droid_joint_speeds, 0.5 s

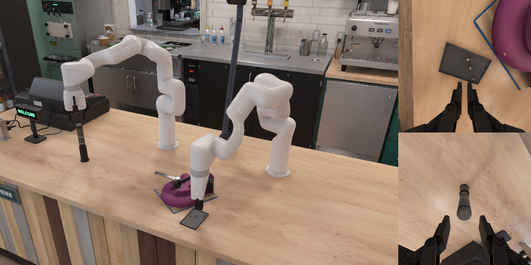R joints -13 0 -30 111 0 69 -88, 410 -656 262, 0 0 -100, 71 -71 0, 52. L joints 16 26 7 107 -4 47 -49, 574 119 86, 1 0 -100, -96 -28 0, 9. Camera 1584 590 962, -81 -38 -44, -43 90 0

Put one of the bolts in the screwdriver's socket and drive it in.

[-0.02, 0.04, -0.01, 0.13, 0.03, -0.16, -0.18, 0.42, 0.00, 0.00, 0.00, 0.00, 0.00, 0.00, 0.00, 0.89]
